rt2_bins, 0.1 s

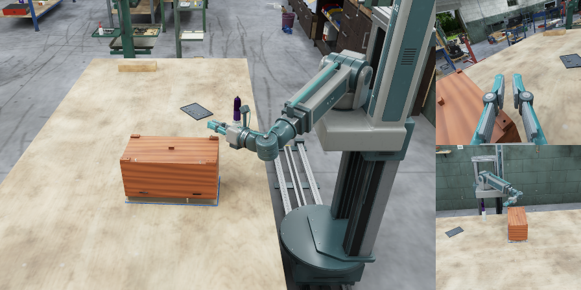R 541 194 215, 75 -66 -3, -65 -73 -21, 12. Base. Camera 527 1374 899, 0 -84 -55, -100 0 0

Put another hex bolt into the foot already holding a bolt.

0 129 117 129 147 123 117 224 128 128 128
